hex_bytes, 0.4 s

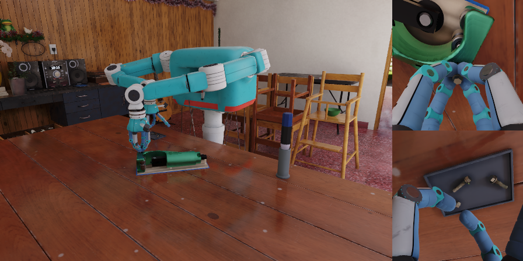R -246 409 1378, 0 100 0, -25 0 -97, 11, tips 0 -12 111, 96 0 109, 0 12 111, -95 0 110. L -224 377 979, 0 100 0, -25 0 -97, 2, tips 0 8 123, 7 0 123, 0 -7 123, -8 0 123. Base. Camera 1216, -1 30 95, 100 2 0

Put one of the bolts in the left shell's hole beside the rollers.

800800800800800800E868008008008008008008008008008008008008077FA7E780480387EFFF800800800800800800800800800800800800800800800
